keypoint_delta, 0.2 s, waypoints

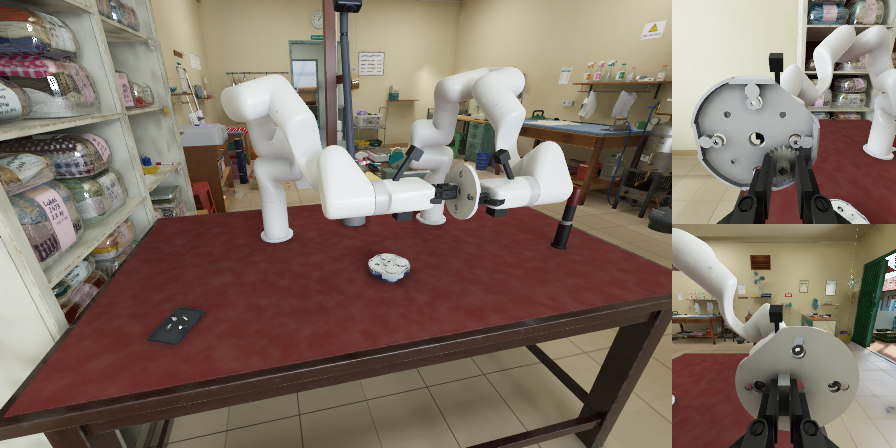R 244 219 668, 98 0 21, 21 0 -98, 10. L 304 243 694, -98 0 -22, -22 0 98, 23. Camera 527, -1 41 91, 100 2 0

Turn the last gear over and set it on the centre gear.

R491503501501504491497503510 L512499503499502500499502500
